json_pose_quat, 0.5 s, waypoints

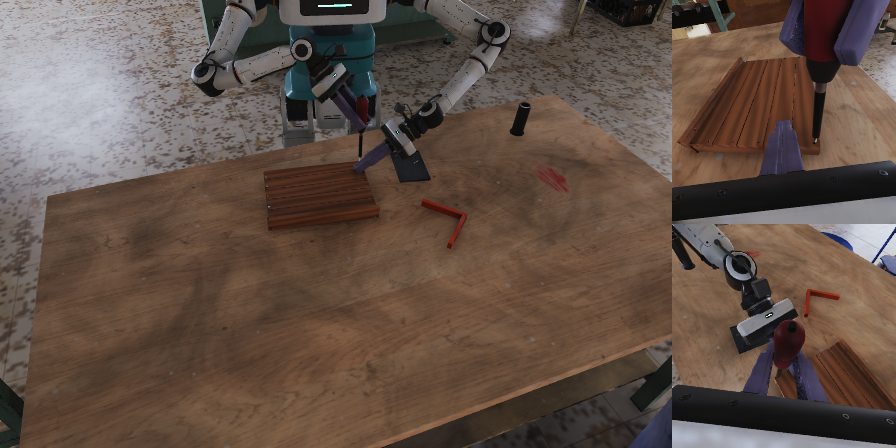R 420 59 935, 36 61 -71, 86 -51 0, 29. L 465 47 805, 22 -82 -53, -97 -25 0, 0. Base. Camera 1592 -123 1693, -71 6 -70, 9 100 0
{"right": {"position": [0.420, 0.059, 0.935], "rotation": [0.193, -0.801, -0.459, -0.332], "gripper": 0.029}, "left": {"position": [0.465, 0.047, 0.805], "rotation": [0.297, 0.691, -0.534, 0.386], "gripper": 0.000}, "base": [0.000, 0.000, 0.000]}

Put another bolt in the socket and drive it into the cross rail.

{"right": {"position": [0.422, 0.058, 0.926], "rotation": [0.192, -0.800, -0.462, -0.331], "gripper": 0.001}, "left": {"position": [0.464, 0.048, 0.802], "rotation": [0.299, 0.693, -0.533, 0.383], "gripper": 0.004}}
